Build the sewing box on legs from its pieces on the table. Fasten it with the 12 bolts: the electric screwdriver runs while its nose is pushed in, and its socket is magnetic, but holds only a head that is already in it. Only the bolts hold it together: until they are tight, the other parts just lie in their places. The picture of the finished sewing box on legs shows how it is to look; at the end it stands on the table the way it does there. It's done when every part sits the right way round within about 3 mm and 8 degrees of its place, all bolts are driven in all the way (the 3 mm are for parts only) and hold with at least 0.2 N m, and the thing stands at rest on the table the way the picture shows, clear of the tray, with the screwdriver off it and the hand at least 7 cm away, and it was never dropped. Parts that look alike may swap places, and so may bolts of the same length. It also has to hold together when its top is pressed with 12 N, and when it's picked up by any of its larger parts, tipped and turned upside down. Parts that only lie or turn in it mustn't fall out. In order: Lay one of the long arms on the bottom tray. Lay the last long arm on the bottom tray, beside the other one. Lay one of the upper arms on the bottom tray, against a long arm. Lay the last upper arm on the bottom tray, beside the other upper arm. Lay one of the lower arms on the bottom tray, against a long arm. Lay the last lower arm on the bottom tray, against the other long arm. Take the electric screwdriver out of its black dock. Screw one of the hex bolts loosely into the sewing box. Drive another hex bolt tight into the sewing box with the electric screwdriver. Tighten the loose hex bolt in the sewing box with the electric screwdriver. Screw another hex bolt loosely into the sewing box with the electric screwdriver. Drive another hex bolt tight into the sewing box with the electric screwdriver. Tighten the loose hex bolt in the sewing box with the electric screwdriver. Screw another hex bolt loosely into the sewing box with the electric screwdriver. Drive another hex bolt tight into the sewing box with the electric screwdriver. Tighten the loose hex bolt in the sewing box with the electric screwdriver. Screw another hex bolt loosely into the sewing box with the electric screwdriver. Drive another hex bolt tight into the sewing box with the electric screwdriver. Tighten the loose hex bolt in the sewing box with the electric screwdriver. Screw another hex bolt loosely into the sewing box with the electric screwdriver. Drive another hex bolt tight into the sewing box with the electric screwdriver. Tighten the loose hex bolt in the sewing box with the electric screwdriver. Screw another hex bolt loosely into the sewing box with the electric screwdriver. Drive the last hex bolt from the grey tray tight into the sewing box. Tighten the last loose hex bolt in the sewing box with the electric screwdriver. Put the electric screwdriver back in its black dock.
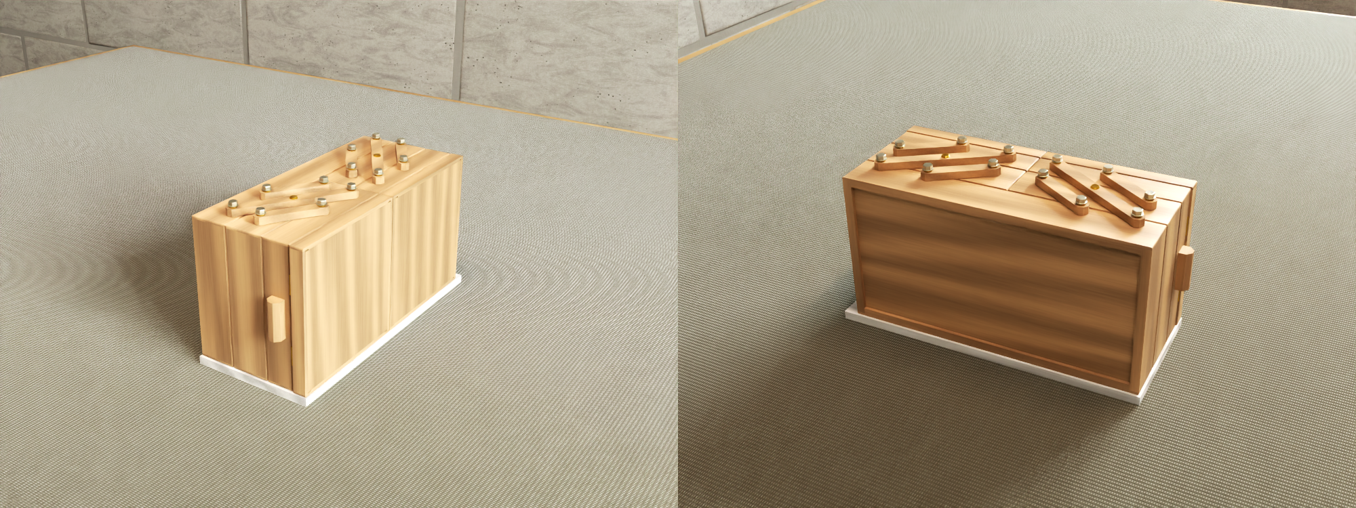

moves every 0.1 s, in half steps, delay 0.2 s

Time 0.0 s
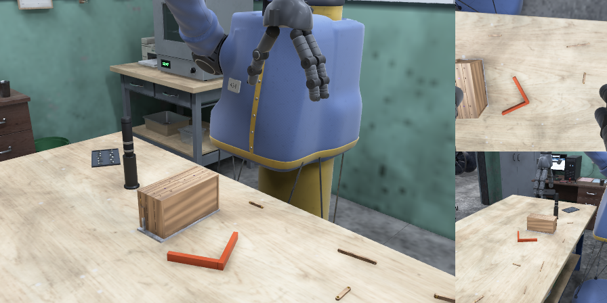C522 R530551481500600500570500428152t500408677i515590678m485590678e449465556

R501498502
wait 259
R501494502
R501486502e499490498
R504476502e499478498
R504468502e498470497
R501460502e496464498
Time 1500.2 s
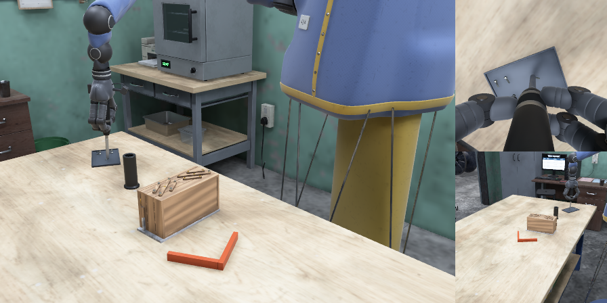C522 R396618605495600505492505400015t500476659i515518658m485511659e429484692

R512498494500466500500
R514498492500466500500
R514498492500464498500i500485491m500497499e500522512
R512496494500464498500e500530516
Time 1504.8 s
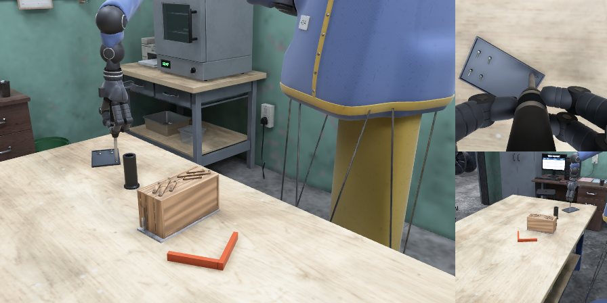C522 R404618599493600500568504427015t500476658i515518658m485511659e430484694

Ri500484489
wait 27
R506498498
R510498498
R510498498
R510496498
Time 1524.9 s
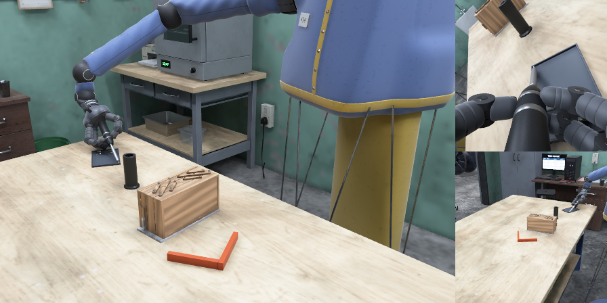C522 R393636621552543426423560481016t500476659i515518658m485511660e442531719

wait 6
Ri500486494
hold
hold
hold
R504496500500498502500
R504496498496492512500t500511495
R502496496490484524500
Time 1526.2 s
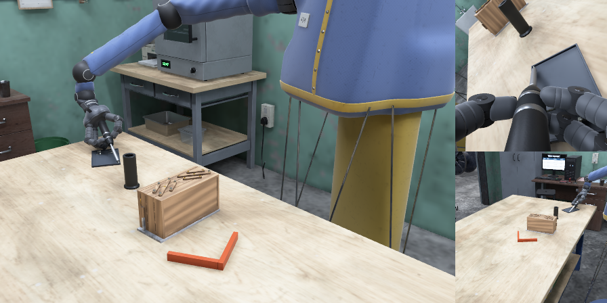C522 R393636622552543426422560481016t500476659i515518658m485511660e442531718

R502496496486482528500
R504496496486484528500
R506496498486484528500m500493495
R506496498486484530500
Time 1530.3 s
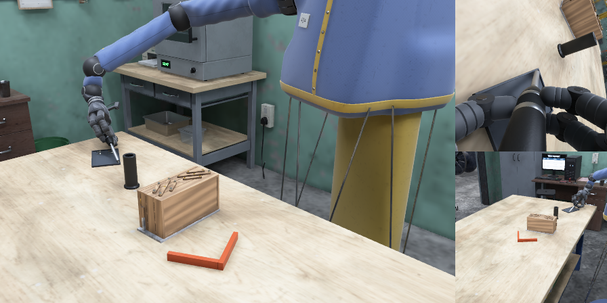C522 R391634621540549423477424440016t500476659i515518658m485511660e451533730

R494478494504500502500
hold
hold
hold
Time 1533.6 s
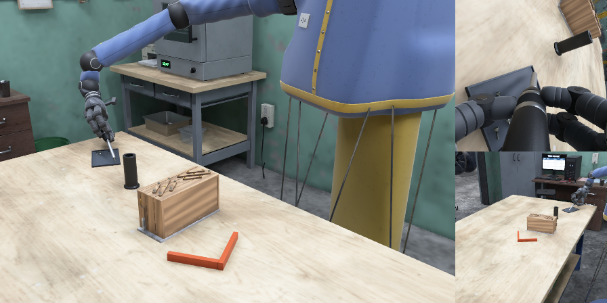C522 R390631621539551424478424438016t500476659i515518658m485511659e450532730

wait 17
Ri500487494
hold
hold
hold
hold
hold
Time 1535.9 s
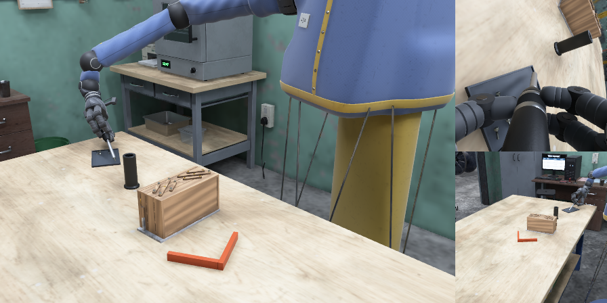C522 R390631621539551424478424438016t500476659i515518658m485511659e450532730

hold
hold
hold
hold
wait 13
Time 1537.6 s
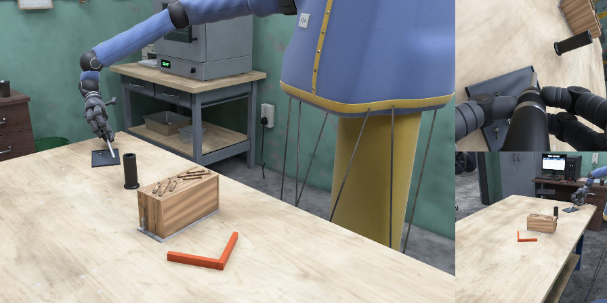C522 R390631621539551424478424438016t500476659i515518658m485511659e450532730

hold
hold
hold
Rm500495497
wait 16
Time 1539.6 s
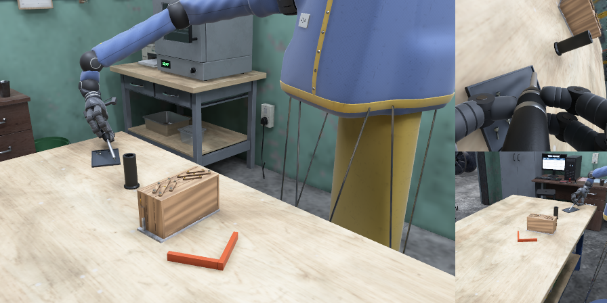C522 R390631621539551424478424438016t500476659i515518658m485511660e450532730

hold
hold
hold
hold
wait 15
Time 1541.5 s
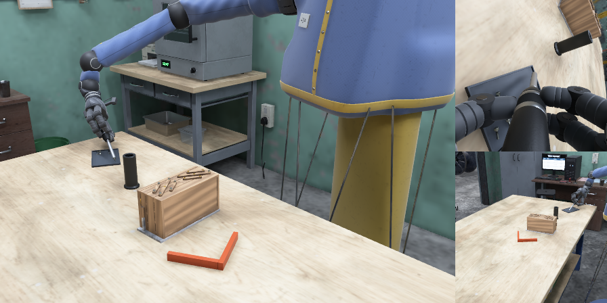C522 R390631621539551424478424438016t500476659i515518658m485511660e450532730

hold
hold
hold
hold
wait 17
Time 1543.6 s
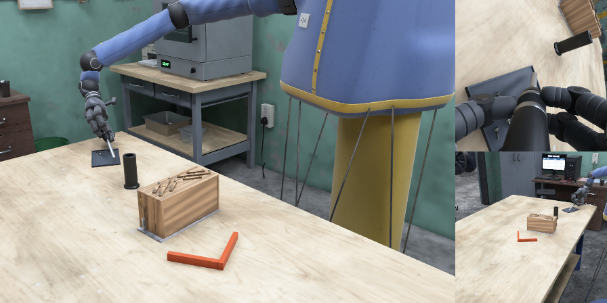C522 R390631621539551424478424438016t500476659i515518658m485511660e450532730

hold
hold
hold
hold
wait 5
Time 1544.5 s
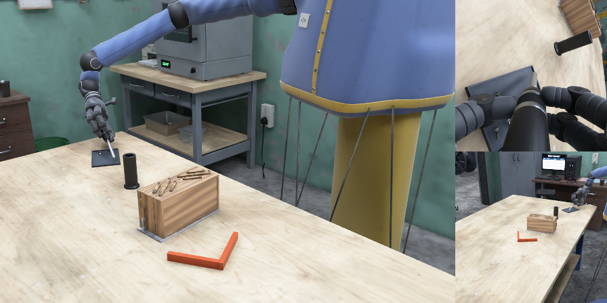C522 R390631621539551424478424438016t500476659i515518658m485511660e450532730

Rm500495498
hold
hold
hold
hold
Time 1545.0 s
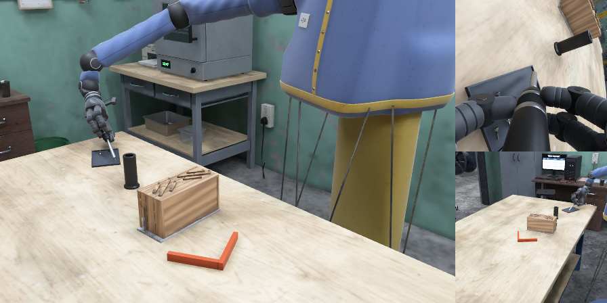C522 R390631621539551424478424438016t500476659i515518658m485511660e450532730

hold
hold
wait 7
R502486498502500500500
R504462496506500502500
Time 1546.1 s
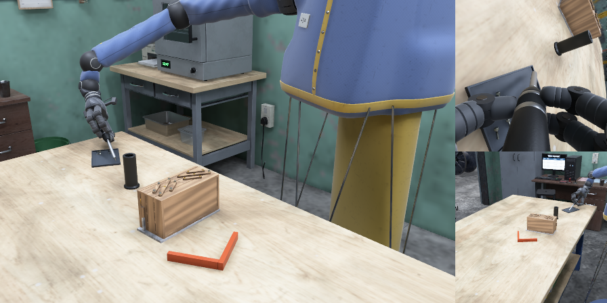C522 R390631621539551424478424438016t500476659i515518658m485511660e450532730

R506436494510500506500
R506412494514500508500e508454518
R508396490516500508500
R510390486518500508500
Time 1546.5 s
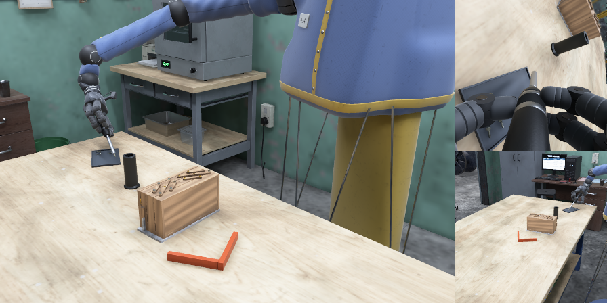C522 R390622620538556426480427435016t500476659i515518658m485511660e452525734

R516394476518500508500
R523400462520500508500
R533410448522498508500e486462488
R545426435522498510500
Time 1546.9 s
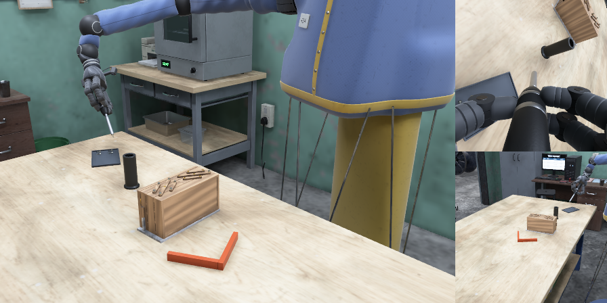C522 R393598615532569435484437424016t500476659i515518658m485511660e454516737

R557438423522500510500
R561452417520500510500
R565474417518498508500
R563480415516498508500
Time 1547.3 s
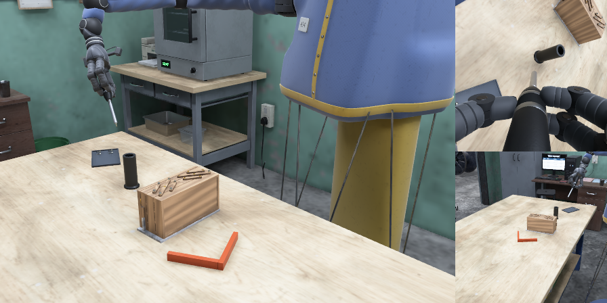C522 R402587602527579446488447416015t500476659i515518658m485511660e449511732

R561484413516500508500m500495497e457486439
R561484413516500508500
R563484413516500508500
R563484413516500508500
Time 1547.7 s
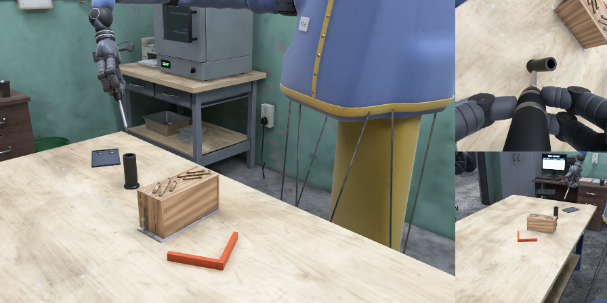C522 R415584584522587456491457410015t500476659i515518659m485511660e440508718

R561484413516500508500e449478401
R563486413516500508500e452464393
R563488413516500508500e458432385
R565490413516500508500e468402378
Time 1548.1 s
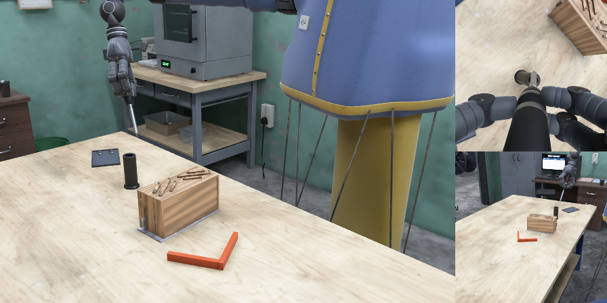C522 R428581565516593467493468406015t500476659i515518659m485511660e428502696

R563486415516500508500e476396370
R561482415516500508500e482420362
R563488413516500508500
R563494415516502510500
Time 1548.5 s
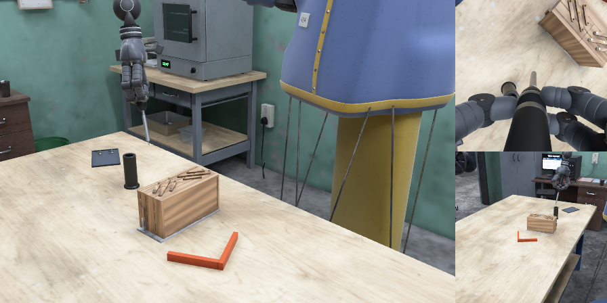C522 R441580547510597479495479402015t500476659i515518659m485511660e422482667

R561490413516502510500e500464348
R563492411516500508500
R563494413516500508500e522462344
R559500421516500508500e538440353
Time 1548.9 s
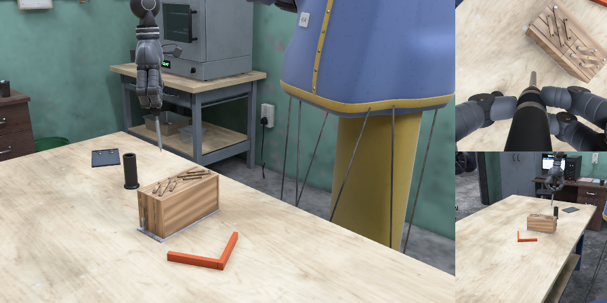C522 R455579526503600493495493400015t500476659i515518659m485511660e422474633

R551502429514500508500e544444369
R537510451510500508500e539462401
R522518470508500506500e533468432
R508510488
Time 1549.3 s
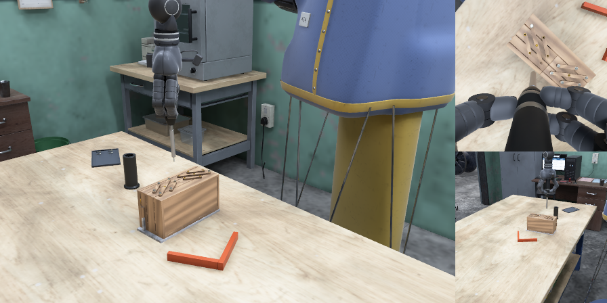C522 R465580512498600503495503400015t500476659i515518659m485511660e431463604

hold
hold
Ri500486493
hold
